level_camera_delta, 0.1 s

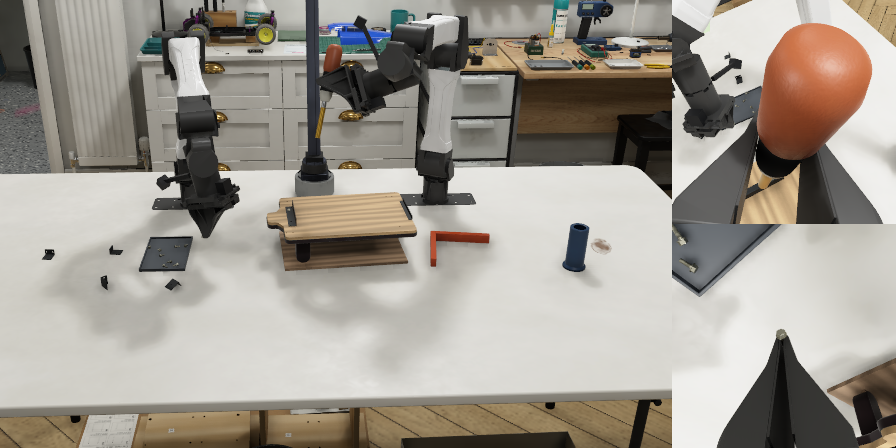R -274 771 1515, 23 97 -13, 43 2 90, 2. L -23 479 1649, -90 39 18, 34 41 85, 29. Camera 835, 0 44 90, 100 0 0

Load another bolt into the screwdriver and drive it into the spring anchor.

R529488512506520486498 L500500500500500500490
